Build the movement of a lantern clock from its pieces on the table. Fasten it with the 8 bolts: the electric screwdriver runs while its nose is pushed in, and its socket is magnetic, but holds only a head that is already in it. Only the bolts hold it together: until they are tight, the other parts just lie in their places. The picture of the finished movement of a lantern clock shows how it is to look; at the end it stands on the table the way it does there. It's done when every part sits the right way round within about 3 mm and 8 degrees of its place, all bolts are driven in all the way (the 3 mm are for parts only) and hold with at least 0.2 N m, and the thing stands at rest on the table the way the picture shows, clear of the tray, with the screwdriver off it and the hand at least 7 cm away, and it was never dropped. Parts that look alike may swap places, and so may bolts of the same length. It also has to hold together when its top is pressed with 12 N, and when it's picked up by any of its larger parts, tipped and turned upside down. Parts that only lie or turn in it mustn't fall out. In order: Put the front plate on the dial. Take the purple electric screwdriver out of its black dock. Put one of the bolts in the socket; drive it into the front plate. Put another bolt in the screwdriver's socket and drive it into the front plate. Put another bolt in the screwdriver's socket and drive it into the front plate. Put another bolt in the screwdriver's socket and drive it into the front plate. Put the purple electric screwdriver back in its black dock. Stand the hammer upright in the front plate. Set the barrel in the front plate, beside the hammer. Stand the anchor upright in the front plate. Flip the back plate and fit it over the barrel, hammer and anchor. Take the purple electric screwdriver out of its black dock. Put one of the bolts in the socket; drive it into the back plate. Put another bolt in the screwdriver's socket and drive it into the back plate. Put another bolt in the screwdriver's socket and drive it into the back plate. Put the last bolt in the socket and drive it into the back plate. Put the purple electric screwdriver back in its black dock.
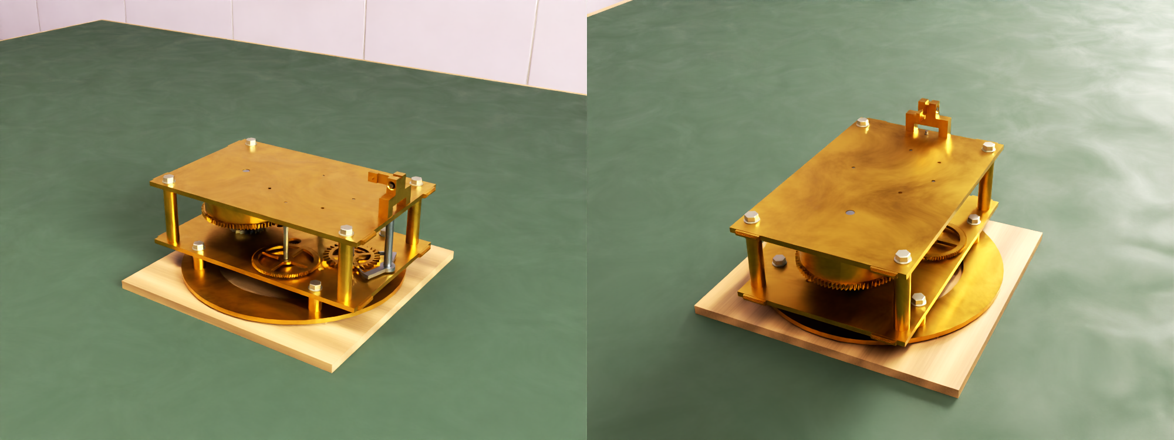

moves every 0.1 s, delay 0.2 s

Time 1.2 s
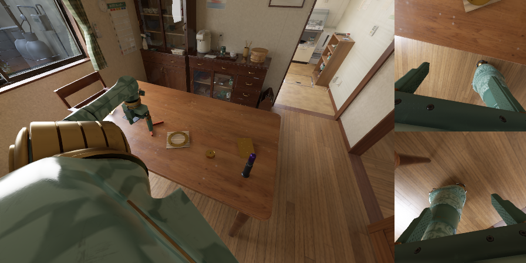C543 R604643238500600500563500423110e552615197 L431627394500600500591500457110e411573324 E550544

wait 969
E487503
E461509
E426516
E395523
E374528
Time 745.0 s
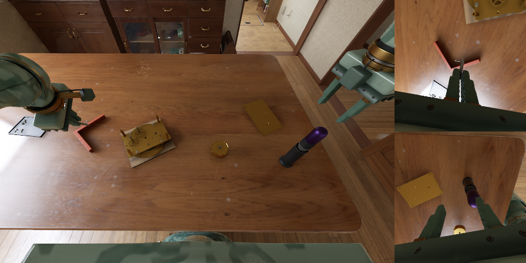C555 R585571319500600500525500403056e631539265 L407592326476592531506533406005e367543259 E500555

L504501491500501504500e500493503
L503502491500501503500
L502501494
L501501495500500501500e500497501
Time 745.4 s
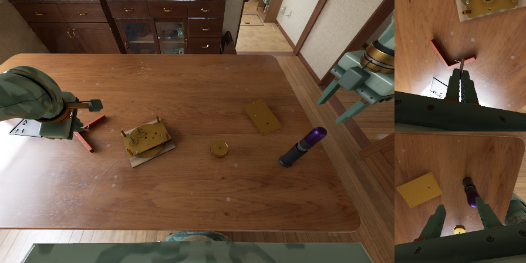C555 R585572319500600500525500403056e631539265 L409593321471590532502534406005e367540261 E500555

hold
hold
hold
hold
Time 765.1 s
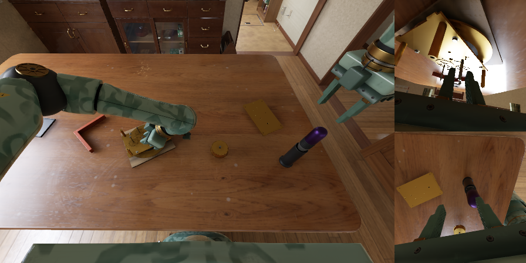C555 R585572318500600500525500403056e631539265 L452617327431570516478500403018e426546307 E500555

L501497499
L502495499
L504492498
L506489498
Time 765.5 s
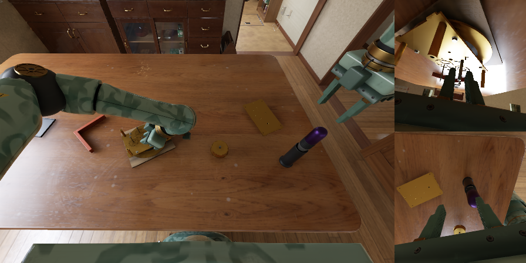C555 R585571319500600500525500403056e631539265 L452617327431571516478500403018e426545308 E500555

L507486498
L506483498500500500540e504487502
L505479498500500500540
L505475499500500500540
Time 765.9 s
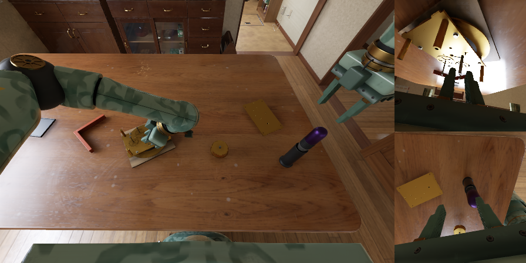C555 R585572319500600500525500403056e631539265 L454613326431571516477500403018e428541308 E500555

L505472500
L504476500
L502484499
L501492499
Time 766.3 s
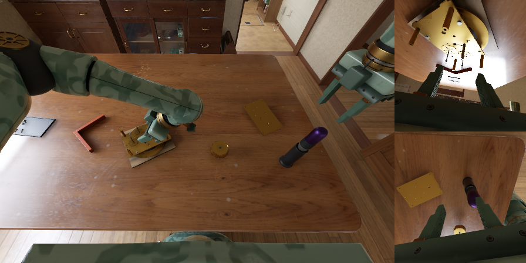C555 R585571318500600500525500403056e631538265 L457602326431571516477500403060e429532309 E500555

L500497499
hold
hold
hold
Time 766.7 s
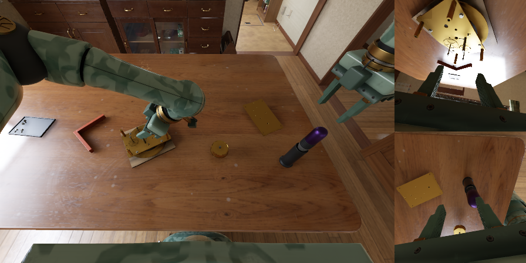C555 R585571318500600500525500403056e631539265 L457598325431571516477500403060e430528309 E500555

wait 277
L501500500500499500526
L506500499501498498500
L513501498502497495500e502505500
L523504497503495491500
L531506496504492488500
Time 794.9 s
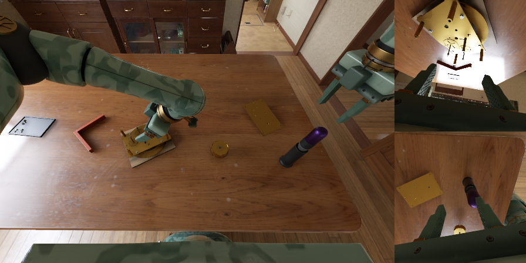C555 R585571318500600500525500403056e631539265 L458598325432572515479500402086e431528309 E500555

L537507495504490485500
L539507495504489484500e508513501
L540507495504489484500
L542507495504488483500
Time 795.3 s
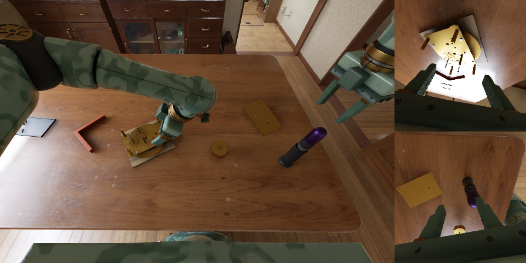C555 R585572319500600500525500403056e631539265 L470601324443581512490508401086e434532309 E500555

L544507494503487483500
L544508494502487483500
L544507494501487483500e511519499
L544506494501487483500
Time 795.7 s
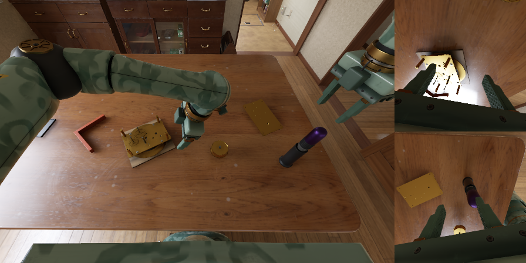C555 R585572319500600500525500403056e631539265 L488604322461592508511513401086e439537309 E500555

L543507493500487484500
L541507494500487485500
L537506495499488486500
L530505496499490488500
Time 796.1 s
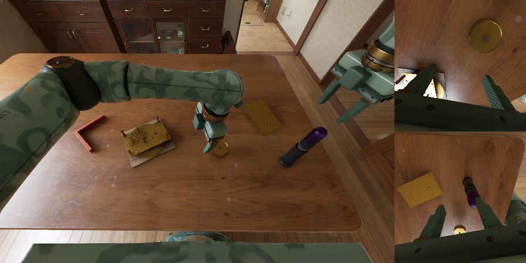C555 R585572319500600500525500403056e631539265 L506607319482598503532509406086e445544309 E500555

L521503497499493491500
L512502498500496495500
L505501498
L501500499500500499500
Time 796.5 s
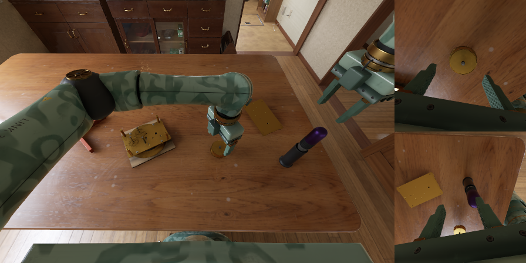C555 R585572319500600500525500403056e631539265 L520609318499600500547500412086e449550307 E500555

hold
hold
hold
hold
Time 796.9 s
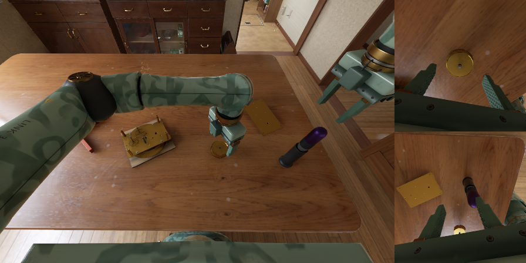C555 R585572319500600500525500403056e631539265 L520609317500600500548500412086e449550307 E500555

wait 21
L500500499
L500503500
L501507500500500500488
L500512501
L500516500
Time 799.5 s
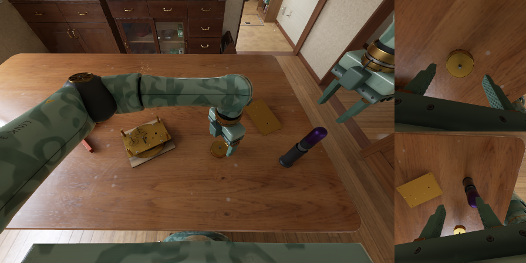C555 R585572319500600500525500403056e631539265 L520610318500600500547500412086e449550307 E500555

L500518500
L500517499
L500515499
L500512499
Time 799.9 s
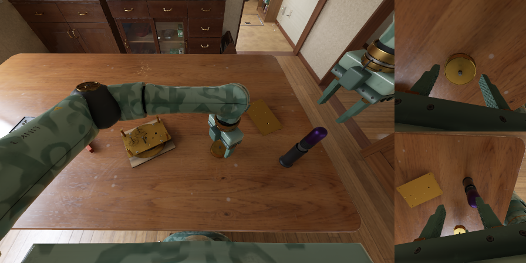C555 R585572319500600500525500403056e631539265 L521617318500600500547500412074e450554306 E500555

L500508499
L500504500
hold
hold
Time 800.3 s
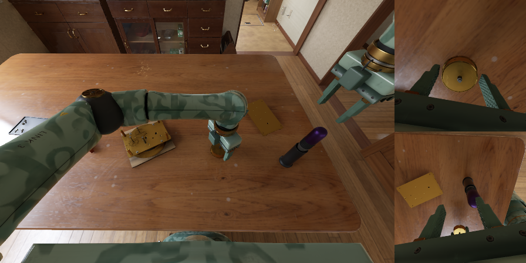C555 R585572319500600500525500403056e631539265 L521622318500600500547500412074e450558305 E500555

L499500499500500500460
L499500499500500500460
L500499500500500500460
L500499499500500500490
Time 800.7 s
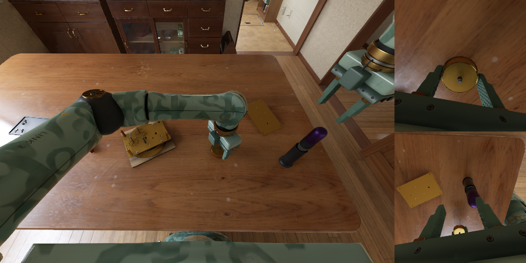C555 R585572319500600500525500403056e631539265 L521622318500600500547500412060e450558305 E500555

L500499499500500500490
L500499499500500500490
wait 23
L500498500
L499495500e498501500
L496490501
L491485503
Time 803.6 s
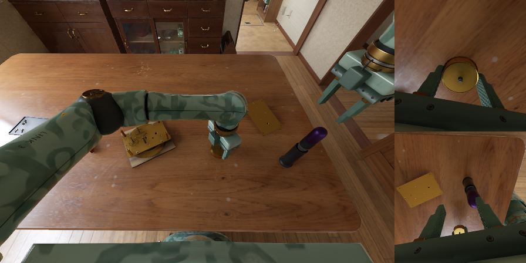C555 R585572319500600500525500403056e631539265 L521622318500600500547500412060e450558305 E500555

L483482506
L473481508
L465483510
L460484512
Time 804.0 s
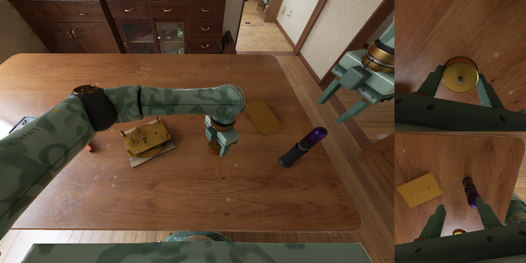C555 R585572319499600500525500403056e631539265 L515616320500600500547500412060e443554307 E500555

L459485512
L460486512
L460486512
L459486513
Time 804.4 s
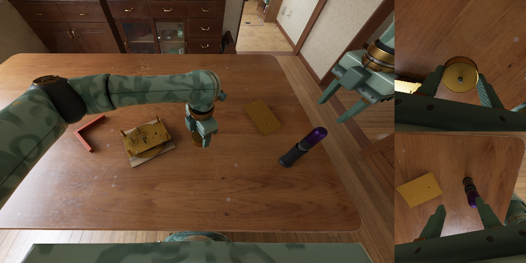C555 R585572319499600500525500403056e631539265 L501610324501600500547500412060e431551307 E500555

L459486513
L459486513
L460488513
L462490513
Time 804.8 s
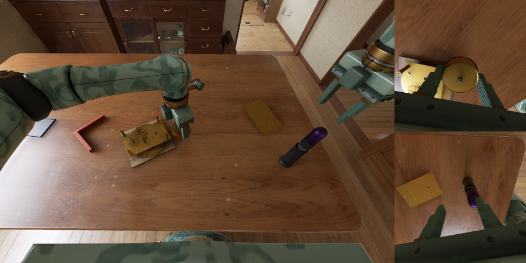C555 R585572319499600500525500403056e631539265 L484605329501600500547500412060e416547305 E500555

L463495512e477501488
L464500511
L470508508
L480516506
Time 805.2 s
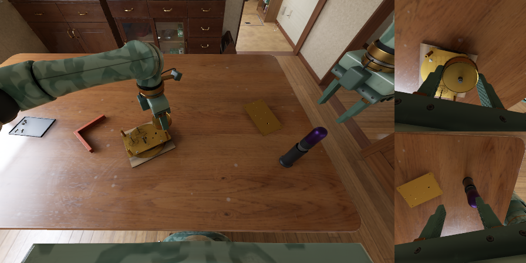C555 R585572319499600500525500403056e631539265 L468602335501600500547499412060e405546300 E500555

L490520503
L497520501
L500515500
L501510500
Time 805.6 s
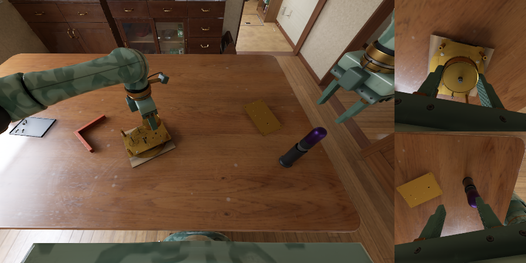C555 R585572319500600500525500403056e631539265 L459608338500600499547499412060e400550297 E500555

L501504500
hold
hold
hold
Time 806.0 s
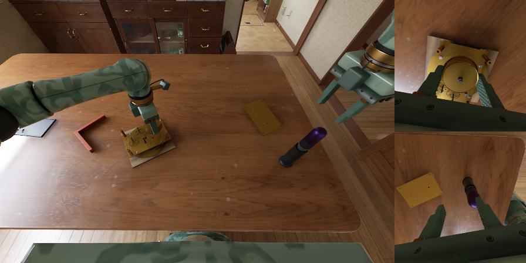C555 R585572319500600500525500403056e631539265 L459613339500600500547500412060e400553296 E500555

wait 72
L500500499
L500502499
L500504499
L500505499
L500505499
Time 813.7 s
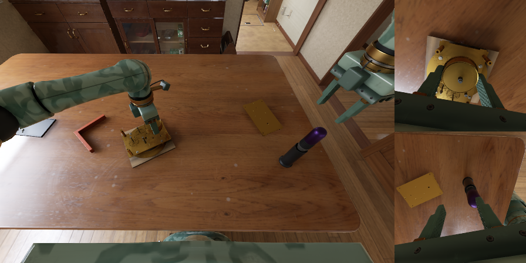C555 R585572319500600500525500403056e631539265 L459614339500600500547500412060e400553296 E500555

L500504499
L500503500
L500502500
L500502500
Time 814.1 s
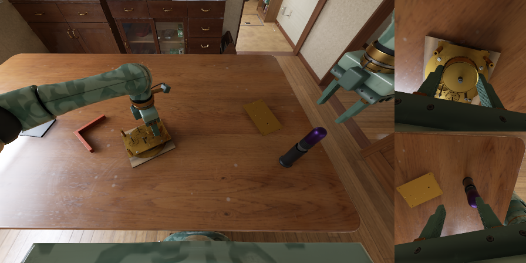C555 R585572319500600500525500403056e631539265 L459617338500600499547499412060e401555296 E500555

hold
hold
hold
hold
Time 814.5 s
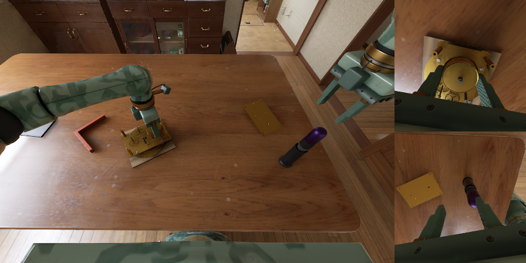C555 R585572319500600500525500403056e631539265 L459617338500600499547499412060e401555296 E500555

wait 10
L500499500
L500500500
L500502499
L500503499
L500504500
L500504500
L500503500
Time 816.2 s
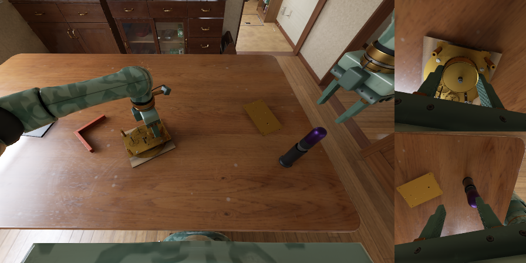C555 R585572319500600500525500403056e631539265 L459618338500600500547500412060e401556296 E500555

L500501500
L500501500
hold
hold
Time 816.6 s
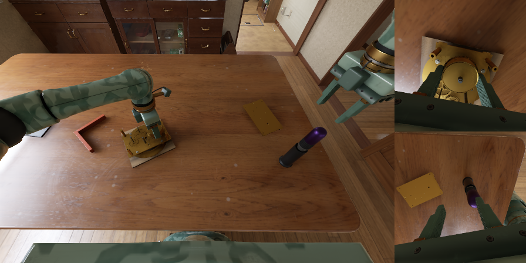C555 R585572319500600500525500403056e631539265 L459620338500600499547499412060e401557296 E500555

hold
hold
hold
hold
hold
hold
hold
hold
hold
hold
hold
L500499500
hold
L500500500
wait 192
L500500499500499500515
L500500499500499500510
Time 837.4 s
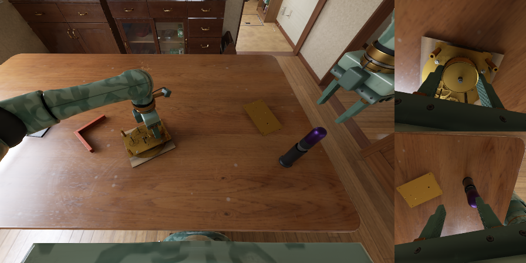C555 R585572319500600500525500403056e631539265 L459621338500600500547499412060e401557296 E500555

hold
L500500500
L500499500
L500496499
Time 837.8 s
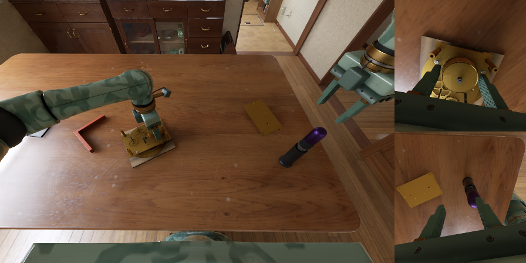C555 R585572319500600500525500403056e631539265 L459621338500600499548499412070e401557296 E500555

L500491499
L500486500
L500482500
L499480500
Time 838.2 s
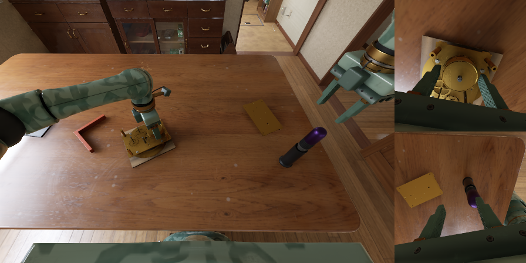C555 R585572319500600500525500403056e631539265 L459619338500600500548500412070e401556296 E500555

L500481499
L500485499
L500490499
hold
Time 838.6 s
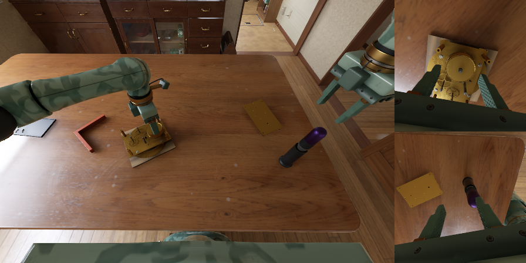C555 R585572319500600500525500403056e631539265 L459612338500600500548500412070e400552296 E500555

L500499500
hold
hold
hold
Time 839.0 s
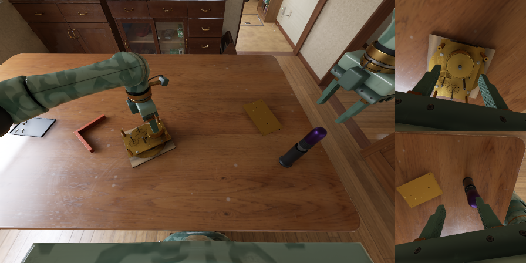C555 R585572319500600500525500403056e631539265 L459609338500600499548499412070e400551297 E500555

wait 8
B499503500
B496509500
B494516500
B491523500
B488529500
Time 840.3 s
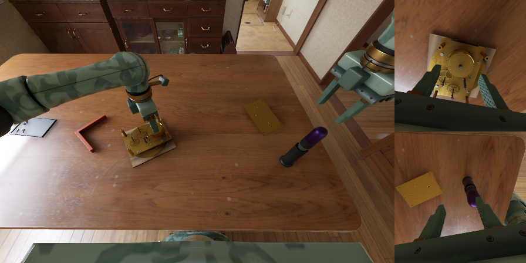C555 R585572319499600499525500403056e629539264 L459609338500600499548499412070e398551296 E500555

B486535500
B484540500
B482545500
B481549500
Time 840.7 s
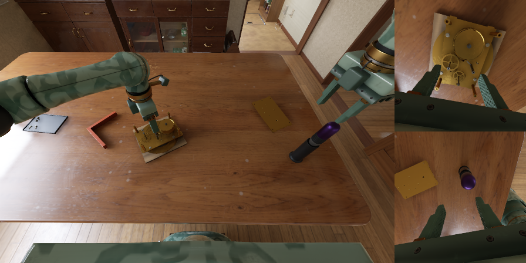C555 R585572319499600500525500403056e630539265 L459609338500600499548499412070e400551297 E500555

B479552499
B478554499
B478555500
B478555500
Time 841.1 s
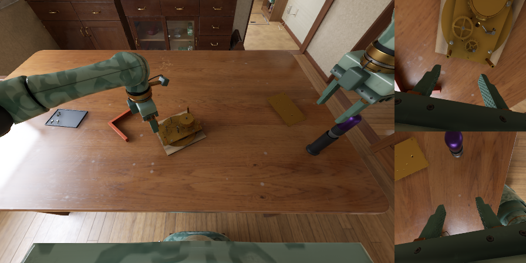C555 R585572319500600499525500403056e628539264 L459609338500600499548499412070e397551295 E500555

B479555500
B479553500
B480549500
B482545500
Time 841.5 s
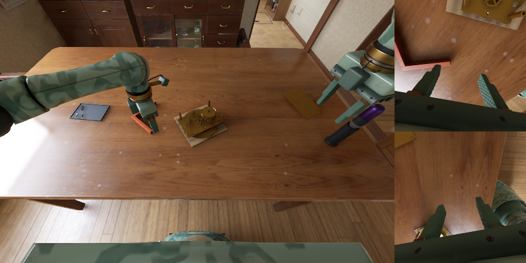C555 R585572319500600500525500403056e631539265 L459609338500600499548499412070e400551297 E500555

B484541500
B486536500
B488531500
B490524500
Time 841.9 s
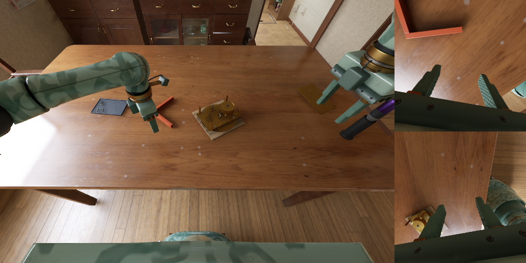C555 R585572319500600500525500403056e631539265 L459609338500600500548499412070e400551297 E500555

B493517500
B496510500
hold
hold
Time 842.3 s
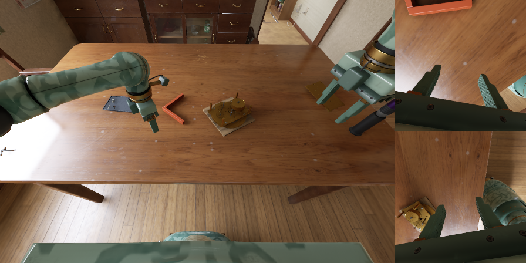C555 R585572319500600500525500403056e631539265 L459609338500600500548499412070e400551297 E500555

hold
hold
hold
hold
